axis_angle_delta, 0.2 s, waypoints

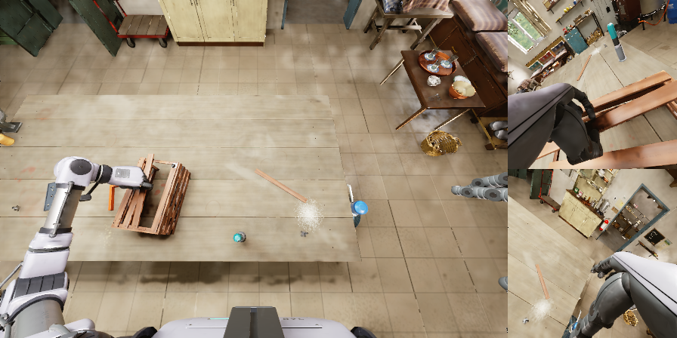R 218 -313 629, 1 0 -100, 100 0 1, 96, tips 15 -12 123, 26 105 124, 5 106 125, -16 106 122, -40 102 103. L 396 452 190, -2 4 -100, -15 99 4, 10, tips 16 -28 109, 22 -60 110, 5 -45 63, -12 -43 55, -28 -40 50. Base. Head 0 69. Camera 216 0 869, 36 0 -93, 0 -100 0

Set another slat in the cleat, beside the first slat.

right position: 0.0 0.0 0.0
left position: -0.5 0.5 -2.1; rotation: -0.18 -0.18 -0.97 5.7; gripper: 0.0; thumb: 0.2 -1.4 -0.6; index: -0.1 1.2 -0.7; middle: 0.0 0.0 0.0; ring: 0.0 0.0 0.1; little: 0.0 0.0 0.0
base: 0.0 0.0 0.0
